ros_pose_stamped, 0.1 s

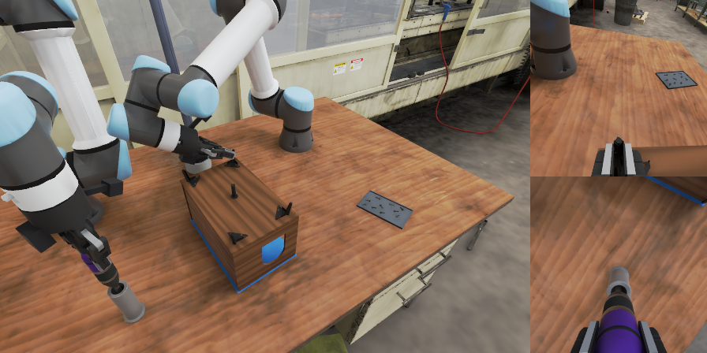R 464 -315 989, 0 0 -100, 87 50 0, 34. L 251 30 960, 10 83 -54, 99 -1 17, 7. Camera 861 -183 1394, -67 38 -64, 50 87 -2
right_pose: {position: {x: 0.4636, y: -0.3147, z: 0.9890}, orientation: {x: -0.500, y: -0.866, z: 0.000, w: 0.000}}
right_gripper: {position: 0.0336}
left_pose: {position: {x: 0.2505, y: 0.0301, z: 0.9604}, orientation: {x: -0.596, y: -0.645, z: -0.389, w: 0.279}}
left_gripper: {position: 0.0074}

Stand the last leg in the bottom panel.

right_pose: {position: {x: 0.4636, y: -0.3147, z: 0.9900}, orientation: {x: -0.500, y: -0.866, z: -0.001, w: 0.000}}
right_gripper: {position: 0.0238}
left_pose: {position: {x: 0.2505, y: 0.0301, z: 0.9564}, orientation: {x: -0.596, y: -0.645, z: -0.388, w: 0.279}}
left_gripper: {position: 0.0000}
